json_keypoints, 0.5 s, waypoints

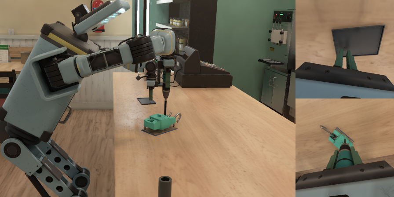R 533 -41 242, 2 1 -100, 0 -100 -1, 36. L 515 486 33, 0 0 -100, 18 98 0, 12. Base. Camera 291 -1569 578, 10 96 -26, 100 -9 2
{"right": {"points": [531.2, -42.2, 362.1, 533.1, -12.9, 242.4, 533.1, -69.1, 241.9]}, "left": {"points": [515.2, 486.0, 153.2, 518.0, 501.5, 33.2, 512.3, 470.5, 33.2]}, "base": [0.0, 0.0, 0.000]}

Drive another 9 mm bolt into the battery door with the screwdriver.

{"right": {"points": [528.7, -42.7, 352.8, 530.5, -31.5, 232.9, 530.5, -51.5, 232.7]}, "left": {"points": [514.9, 485.8, 153.6, 517.7, 501.3, 33.6, 512.0, 470.3, 33.6]}}
